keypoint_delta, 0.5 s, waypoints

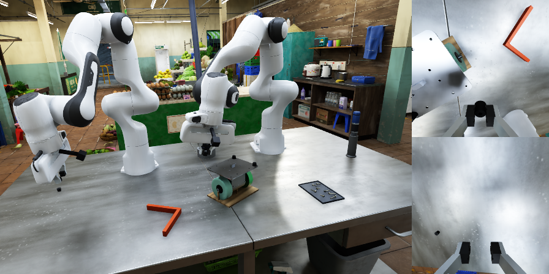R -516 377 804, 6 99 16, 12 15 -98, 27. L -17 348 904, -18 98 -5, -95 -19 -26, 14. Camera 541, -1 31 95, 100 5 0

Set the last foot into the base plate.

R458540578421494485414490484 L493548507557511514531498507
